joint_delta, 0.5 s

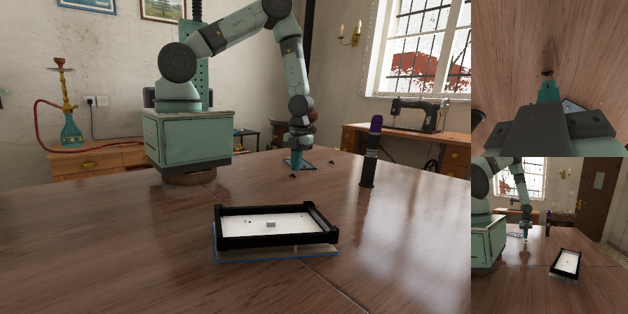R joints -73 54 -13 115 43 16 95, 190 339 35, -1 0 -100, -95 -31 1, 2. Camera 793 -322 307, -81 53 -27, 54 84 2

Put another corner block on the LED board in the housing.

R519514518500505480487504
